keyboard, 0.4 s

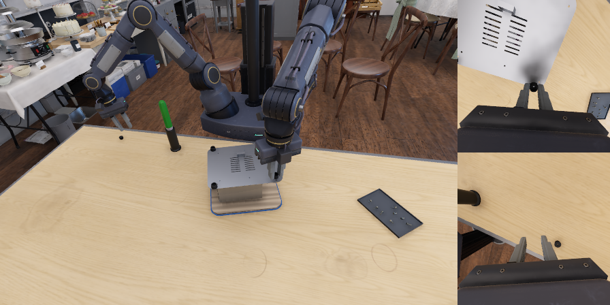R -509 570 862, 19 98 -4, -96 18 -21, 30. L 92 500 465, -1 100 1, 95 0 30, 17. Camera 657, -6 66 75, 100 8 0

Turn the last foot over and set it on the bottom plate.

R> a48 f27 w25 i2 q3 j8 L> x6
